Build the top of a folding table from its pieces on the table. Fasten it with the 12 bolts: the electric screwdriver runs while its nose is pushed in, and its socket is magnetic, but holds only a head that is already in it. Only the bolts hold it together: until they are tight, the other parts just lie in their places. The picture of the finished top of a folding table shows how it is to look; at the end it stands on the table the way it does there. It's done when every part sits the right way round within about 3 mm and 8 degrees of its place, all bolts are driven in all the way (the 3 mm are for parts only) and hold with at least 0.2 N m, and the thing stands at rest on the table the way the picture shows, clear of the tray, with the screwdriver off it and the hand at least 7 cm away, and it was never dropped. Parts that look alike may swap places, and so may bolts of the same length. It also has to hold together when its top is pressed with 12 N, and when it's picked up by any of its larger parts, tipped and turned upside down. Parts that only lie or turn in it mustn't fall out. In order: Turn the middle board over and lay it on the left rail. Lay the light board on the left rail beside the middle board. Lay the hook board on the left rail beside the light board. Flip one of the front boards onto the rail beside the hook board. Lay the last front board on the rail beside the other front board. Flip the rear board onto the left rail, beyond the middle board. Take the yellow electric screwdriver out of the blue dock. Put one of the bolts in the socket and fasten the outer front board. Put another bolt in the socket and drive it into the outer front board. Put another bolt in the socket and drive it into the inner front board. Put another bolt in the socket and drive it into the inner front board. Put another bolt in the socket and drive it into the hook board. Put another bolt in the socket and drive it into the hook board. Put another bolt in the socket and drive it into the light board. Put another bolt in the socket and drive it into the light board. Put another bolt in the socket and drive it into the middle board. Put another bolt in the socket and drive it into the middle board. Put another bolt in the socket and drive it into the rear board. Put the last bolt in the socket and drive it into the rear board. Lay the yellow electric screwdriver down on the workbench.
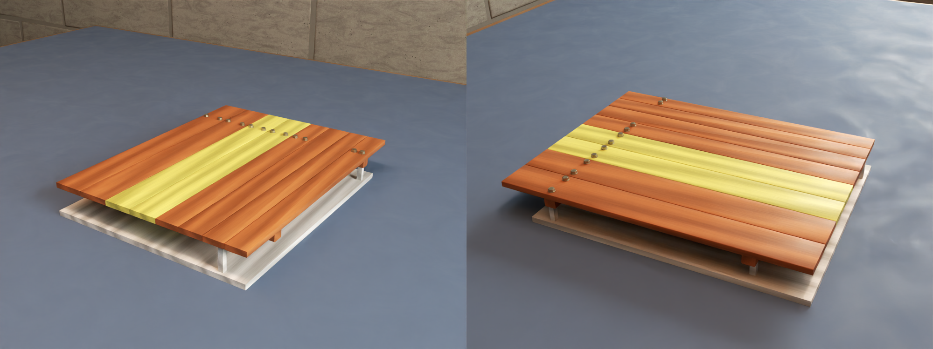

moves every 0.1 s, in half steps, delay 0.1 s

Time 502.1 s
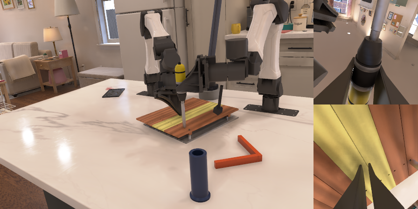C519 R514589483500592461542464416009 L508559452402507520481512403032

hold
hold
hold
hold
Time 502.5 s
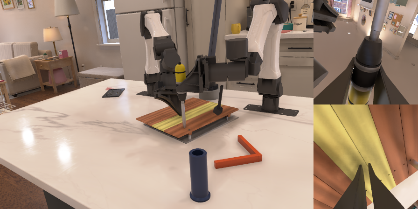C519 R514589483500592461542464416009 L508559452402506520481512403032

hold
hold
L518586513
L518588513
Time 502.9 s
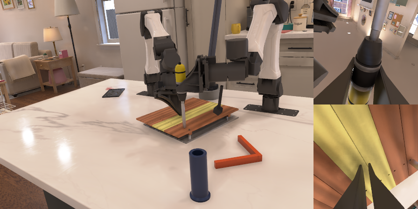C519 R514589483500592461542464416009 L508559452402506520481512403032

hold
hold
hold
hold
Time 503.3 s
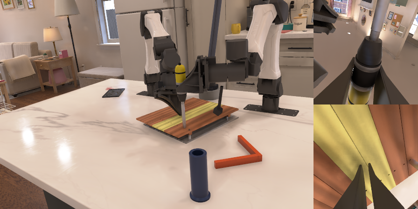C519 R514589483500592461542464416009 L508559452402506520481512403032

hold
L520586514
hold
hold
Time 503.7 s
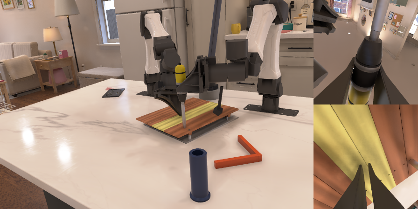C519 R514589483500592461542464416009 L508559452402506520481512403032

L518586513
L518588513
hold
hold
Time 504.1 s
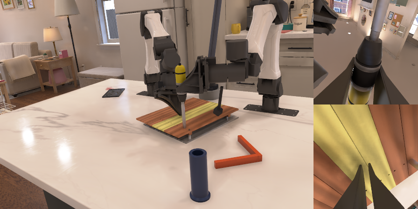C519 R514589483500592461542464416009 L508560452402506520481512403032

hold
L520586514
L520588514
L520588514527496473500
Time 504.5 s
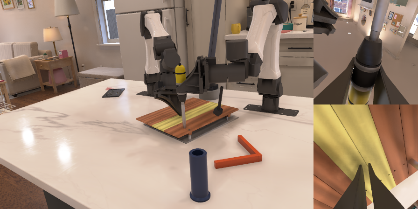C519 R514589483500592461542464416009 L508560452402506520481512403032

hold
hold
L518588516
hold
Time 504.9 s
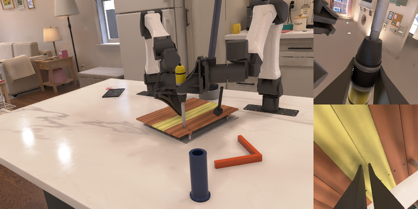C519 R514589483500592461542464416009 L508560452402506520481512403032

L520588511
hold
hold
hold
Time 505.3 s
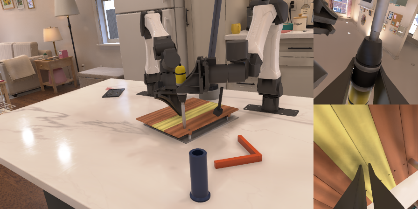C519 R514589483500592461542464416009 L508560452402506520481512403032

L520588514
hold
hold
hold
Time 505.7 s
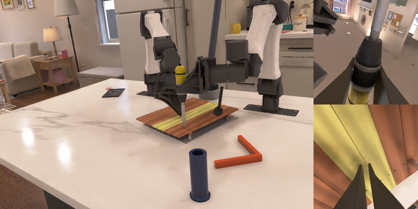C519 R514589483500592461542464416009 L508560452402506520481512403032

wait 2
L517574511523498477500
L511550508517498483500
L507530504511498489500
L504512499506498494500
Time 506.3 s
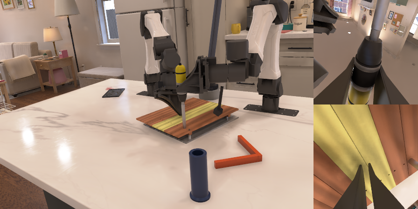C519 R514589483500592461542464416009 L508559453402506520481512403032

L499494499500500500500
L496472496494500506500
L493456496489500511500
L493444493486500514500
L493434490483500517500
L490422493480502520500
L490412493477502523500
L489402494475502525500
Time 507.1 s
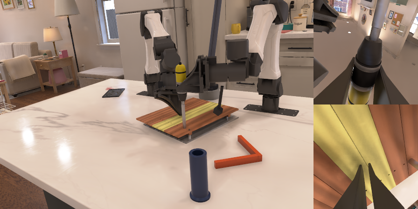C519 R514589483500592461542464416009 L508558453402505521480511403032

L487398496470502527500
L493414496473502524500
L496440499484502516500
L496462499494500506500
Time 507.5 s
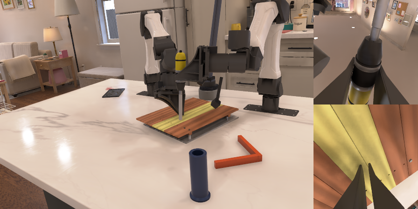C519 R514589483500592461542464416009 L507548452402498521479501402032

L496474501500500500500
L500476497500500497500
L500472497496498501500
L496466499492500506500
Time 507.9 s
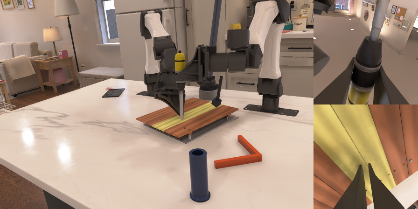C519 R514589483500592461542464416009 L508550452402503521479509403032

hold
hold
hold
hold
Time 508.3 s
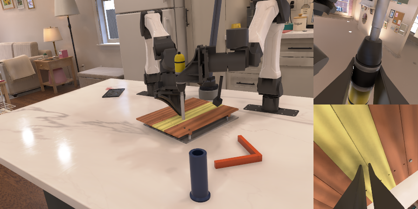C519 R514589483500592461542464416009 L508551453402505521480511403032

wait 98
R489558537 L496460496
R492552534518498507500 L496456496
R496542527514498506500 L496454493
R493532518511500506500 L496452493
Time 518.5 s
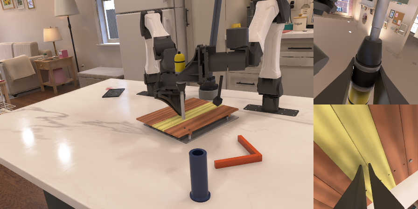C519 R514588483500592460542464417009 L508550452402505521480511403032

R492516514508500503500 L494452497
R489498508506500503500 L492454500
R480484511504500504500 L490454510484504513500
R465470513501504504500 L484456527480508514500
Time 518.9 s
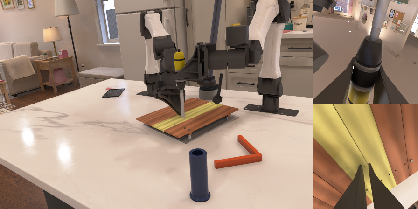C519 R513588484500592462542465416009 L508549453402505521479511403032

R443462520500506503500 L480454548476512516500
R426462528501506504500 L479454564473518518500
R411476541504506507500 L476454583470522521500
R404492551507506507500 L475454596467524524500
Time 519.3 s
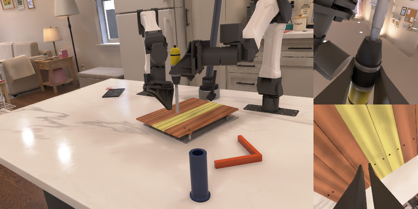C519 R501582488496593463539468414009 L505546463405503531469501405032

R401502562508506506500 L477452608468526527500
R400504567508508506500 L483448610468528530500
R404504571508508506500 L487446609468526530500
R407504574510508504500 L490444609469526531500
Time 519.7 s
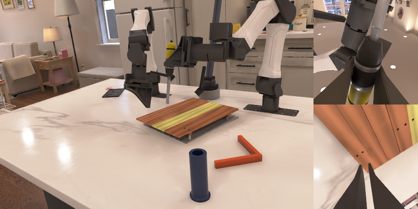C519 R481583499490594468536473410009 L501544485413500549452484414032

R414504581510508501500 L500444610472526534500
R418506585510508501500 L509446613473524535500
R424508591510508501500 L514446607475524537500
R428508592510508501500 L516446600477524537500
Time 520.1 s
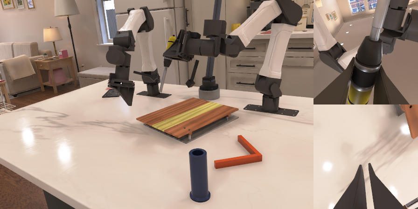C519 R463584514485596475531480407009 L503540508424497565440465428032

R432506596511508500500 L516448583482518535500
R435506599510508499500 L516452569484514533500
R439506600511510497500 L513452549489510531500
R445506603511510497500 L510454533492506528500
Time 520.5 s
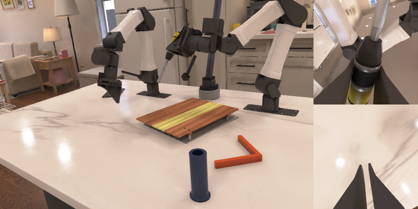C519 R449585532483597482525486404009 L507537524435495576435452441032

R451504603510510496500 L504458516493502524500
R455504608508510494500
R456504609510510493500 L499460499
R461502613508510492500
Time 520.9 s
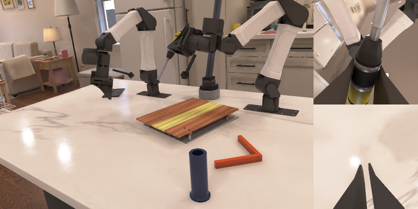C519 R438586553484598490517493402009 L508537528438495578434449444032

R465500615507510490500
R468502615504510490500
R470502612504510490500
R470502612504512490500
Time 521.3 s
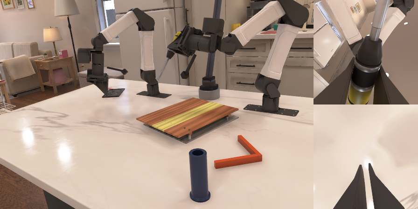C519 R430587575489599496509496400009 L508537528438495578435449444032

R473500612501512490500
R477500613499510490500
R482502615499510490500
R486504613499510490500
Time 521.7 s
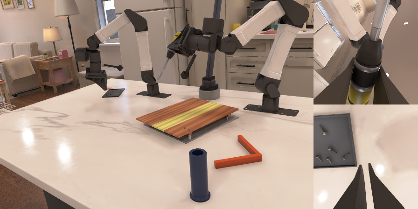C519 R425587598494600497500498400009 L508537528438495578435449444032

R490506612497510492500
R493508609496510493500
R497514596496508493500
R501520578496508496500
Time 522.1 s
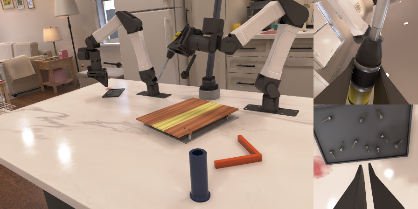C519 R423588619499600496493496400009 L508537528438495578435449444032

R504524558496506496500
R506524537
R503520523496502499500
R499516510
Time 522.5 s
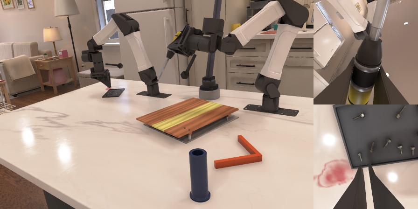C519 R424593630502600494490494401009 L508537528438495578435449444032

R497512503
hold
R501504501500500500500
hold
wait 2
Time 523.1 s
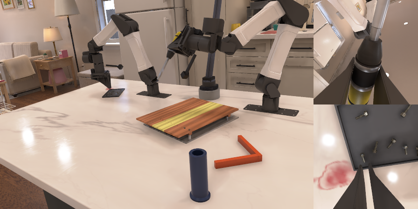C519 R424594631501600494489494401009 L508537528438495578435449444032

hold
hold
hold
hold
R500504500
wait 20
R501506501
R503510503
R504514501
R506516503
R506516503
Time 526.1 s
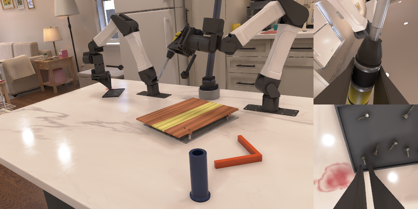C519 R424595631501600494489494401009 L508537528438495578435449444032

R504514501
R503510500
hold
hold
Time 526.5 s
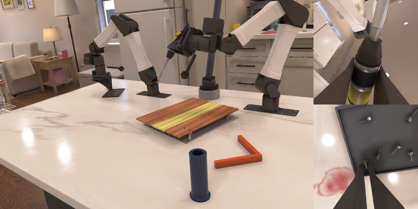C519 R425597631501600494489494401009 L508537528438495578435449444032

hold
R501506501
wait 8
R501508499
R499512496
hold
hold
R500506500500500500497
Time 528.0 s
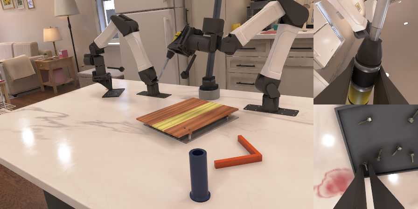C519 R425598631501600494489494401009 L508537528438495578434449444032

hold
R499508496500500500497
R500508497
hold
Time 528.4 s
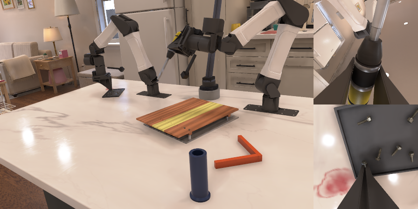C519 R425598631501600494489494401002 L508537528438495578434449444032

hold
hold
R499508499500500500505
hold
R500508500
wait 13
R500506500
R500502500
R500496500
R500488500
R496478496
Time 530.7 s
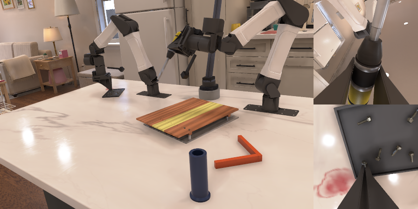C519 R425597631502600494489494401002 L508537528438495578434449444032

R493472493499498501500
R489470477497498503500
R484472456494496503500
R482478434490494501500
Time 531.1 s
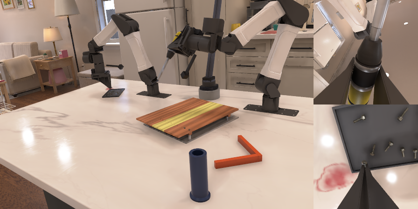C519 R424593628502600492490492401002 L508537528438495578435449444032

R479486417486492500500
R480490401482492499500
R481488388482492499500
R489488384482490496500
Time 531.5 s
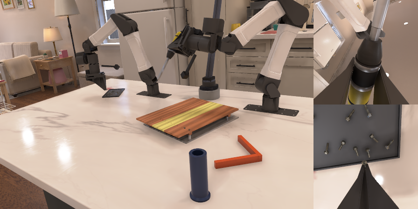C519 R420591611503598482496482402002 L508537528438495578435449444032

R498490383480490494500
R508488384480490492500
R517488384482490490500
R525486384483490486500
